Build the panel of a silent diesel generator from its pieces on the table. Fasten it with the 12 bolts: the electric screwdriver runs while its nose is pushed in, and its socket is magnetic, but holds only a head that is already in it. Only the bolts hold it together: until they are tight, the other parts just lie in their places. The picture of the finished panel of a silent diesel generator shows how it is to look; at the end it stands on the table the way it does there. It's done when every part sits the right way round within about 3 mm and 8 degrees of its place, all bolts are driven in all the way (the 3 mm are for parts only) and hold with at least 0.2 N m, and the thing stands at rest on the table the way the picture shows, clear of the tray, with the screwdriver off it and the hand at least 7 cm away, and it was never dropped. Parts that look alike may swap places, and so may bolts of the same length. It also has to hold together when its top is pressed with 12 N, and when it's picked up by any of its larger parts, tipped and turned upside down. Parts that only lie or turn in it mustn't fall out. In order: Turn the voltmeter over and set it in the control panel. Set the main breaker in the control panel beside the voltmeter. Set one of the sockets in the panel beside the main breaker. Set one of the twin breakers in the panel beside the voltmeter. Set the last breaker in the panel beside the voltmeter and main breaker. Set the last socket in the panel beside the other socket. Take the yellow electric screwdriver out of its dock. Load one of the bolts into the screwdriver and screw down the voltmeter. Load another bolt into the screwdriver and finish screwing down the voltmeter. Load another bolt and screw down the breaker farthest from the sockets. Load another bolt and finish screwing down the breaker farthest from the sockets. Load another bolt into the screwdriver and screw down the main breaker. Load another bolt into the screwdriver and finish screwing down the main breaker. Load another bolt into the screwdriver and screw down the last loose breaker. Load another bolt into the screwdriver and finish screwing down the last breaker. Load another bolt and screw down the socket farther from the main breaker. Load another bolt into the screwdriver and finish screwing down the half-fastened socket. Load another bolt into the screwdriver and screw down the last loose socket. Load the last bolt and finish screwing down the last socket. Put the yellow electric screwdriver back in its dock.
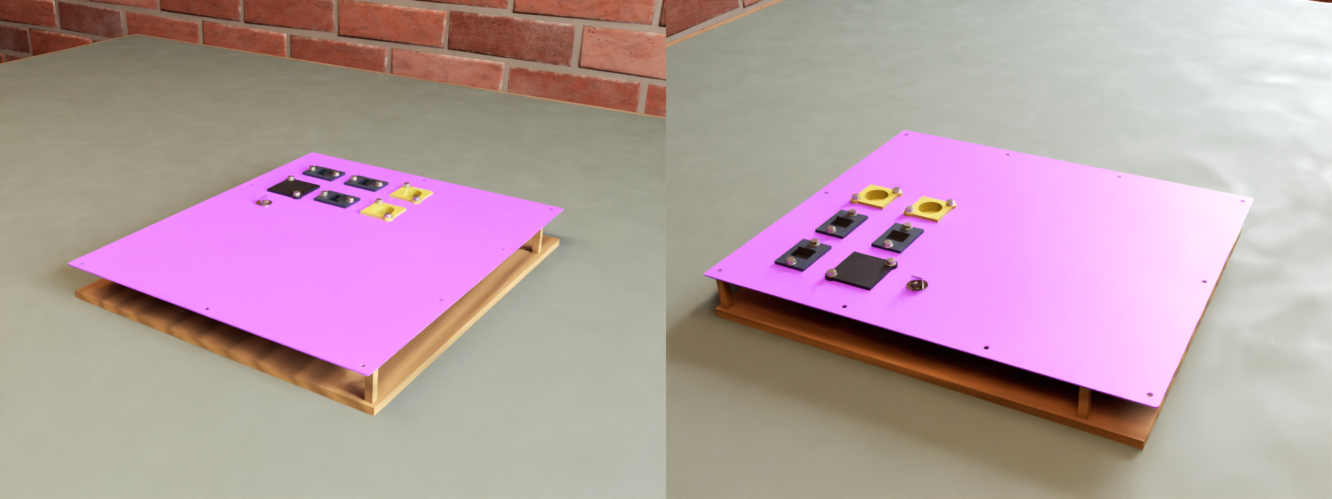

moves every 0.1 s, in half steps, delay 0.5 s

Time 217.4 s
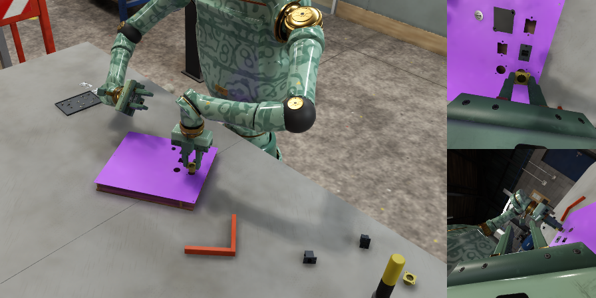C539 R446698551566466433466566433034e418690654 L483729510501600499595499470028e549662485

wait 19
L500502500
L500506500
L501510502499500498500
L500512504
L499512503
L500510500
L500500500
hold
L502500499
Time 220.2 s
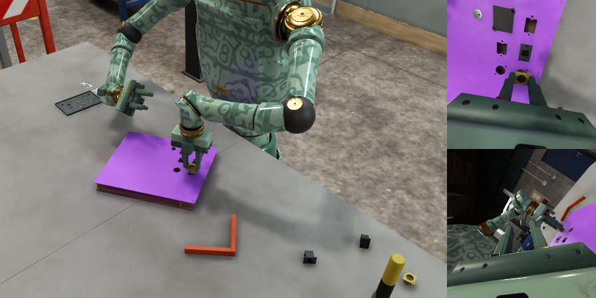C539 R446698551566466433466566433034e418690654 L483730510501600499595499470028e549663486

hold
hold
hold
hold
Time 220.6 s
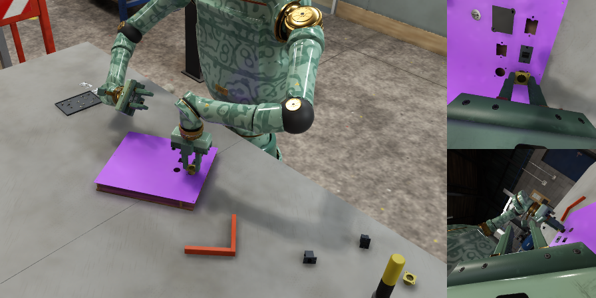C539 R446698551566466433466566433034e418690654 L483731510501600499595498470028e548663486

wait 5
L500504500
hold
hold
hold
L500506500
hold
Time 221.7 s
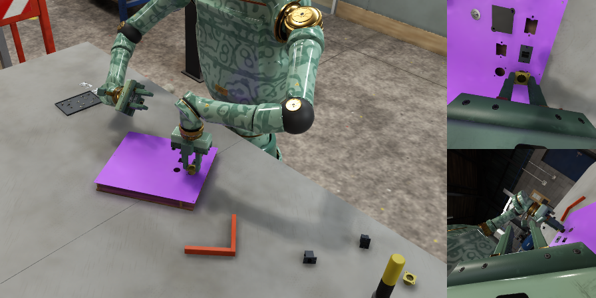C539 R446698551566466433466566433034e418690654 L483731510501600499595498470028e549663486

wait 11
L502506499
hold
L499506498
L498506501
hold
L501504502
hold
L502506503
L504506502
hold
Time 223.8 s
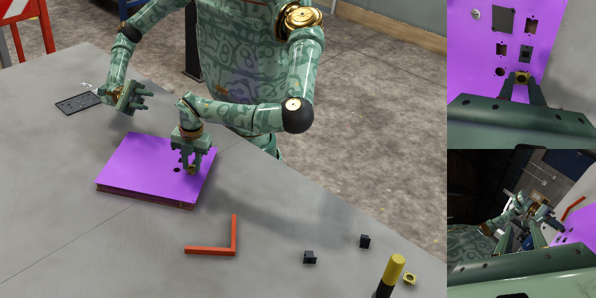C539 R446698551566466433466566433034e418690654 L483731510502600499595498470028e548663486

L505504501
L504506500
L502506496
hold
L498506497
L497506495
